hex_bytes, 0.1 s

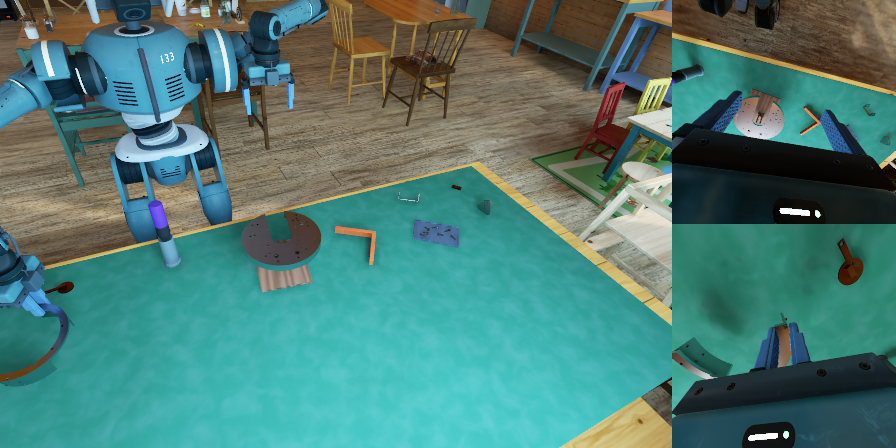R -639 791 565, 7 100 6, -2 -5 100, 16. L -157 498 1049, 0 100 0, 90 0 44, 110. Base. Camera 876, 4 66 75, 100 -6 0

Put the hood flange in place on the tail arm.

7648A774F75F742887FFF800800800800800800000800800800
